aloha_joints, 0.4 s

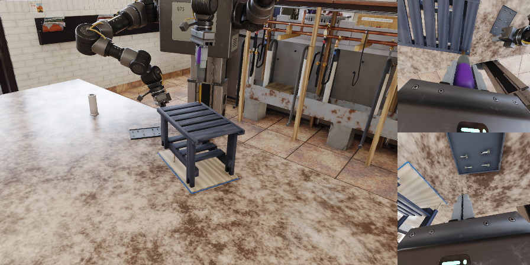R joints 76 19 -116 122 -43 -33 48, 348 -32 73, 7 41 -91, -76 -57 -31, 2. L joints 124 23 -105 127 -69 22 -31, 416 141 361, 3 -3 -100, -71 -71 0, 32. Torso joints 782. Base. Camera 1478 517 624, -85 -30 -44, -35 94 3
[2.161, 0.407, -1.840, 2.217, -1.204, 0.380, -0.541, 0.29, 1.332, 0.334, -2.024, 2.138, -0.750, -0.585, 0.844, 0.02, 0.782, 0.000, 0.000, 0.000]

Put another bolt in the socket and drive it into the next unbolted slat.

[2.151, 0.409, -1.844, 2.222, -1.199, 0.364, -0.540, 0.00, 1.226, 0.558, -1.974, 2.200, -0.424, -0.565, -0.100, 0.00, 0.781, 0.000, 0.000, 0.000]
